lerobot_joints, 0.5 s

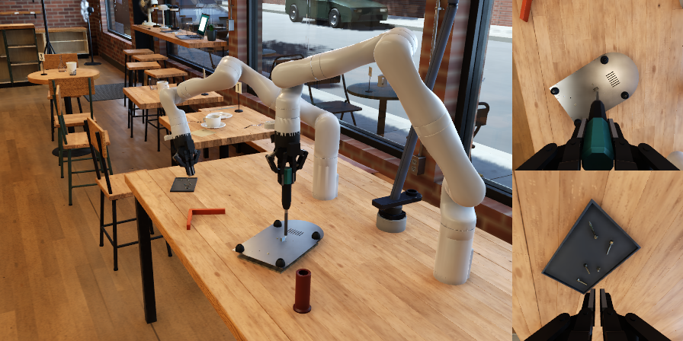R joints -30 61 34 60 -37 87 -13, 494 -665 830, -9 34 -93, -97 -24 0, 6. L joints 28 31 -29 79 15 73 36, 406 -26 1008, -1 0 -100, -100 6 1, 27. Camera 1146 1254 1576, -42 -84 -35, -90 44 0
{"right_j1.pos": -29.9, "right_j2.pos": 61.4, "right_j3.pos": 34.1, "right_j4.pos": 59.8, "right_j5.pos": -37.5, "right_j6.pos": 87.4, "right_j7.pos": -13.1, "right_grip.pos": 7, "left_j1.pos": 28.4, "left_j2.pos": 31.5, "left_j3.pos": -28.8, "left_j4.pos": 79.3, "left_j5.pos": 15.1, "left_j6.pos": 73.3, "left_j7.pos": 35.7, "left_grip.pos": 32}

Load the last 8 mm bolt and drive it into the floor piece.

{"right_j1.pos": -29.9, "right_j2.pos": 61.4, "right_j3.pos": 34.1, "right_j4.pos": 59.8, "right_j5.pos": -37.5, "right_j6.pos": 87.4, "right_j7.pos": -13.1, "right_grip.pos": 9, "left_j1.pos": 28.4, "left_j2.pos": 32.0, "left_j3.pos": -28.7, "left_j4.pos": 80.5, "left_j5.pos": 15.3, "left_j6.pos": 71.7, "left_j7.pos": 35.5, "left_grip.pos": 20}
